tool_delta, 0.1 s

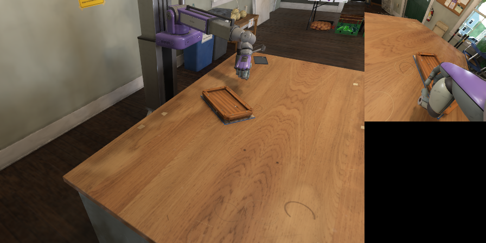R 351 598 1243, 14 99 -6, -45 1 -89, 0, tips 18 36 104, 19 60 104, 6 36 87, -8 32 78, -18 32 70. Base. Camera 698, -1 58 82, 100 2 0

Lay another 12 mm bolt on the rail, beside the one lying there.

R500448497502501501500t500500500i500500501m500500501r499500499l500500501 B500500500
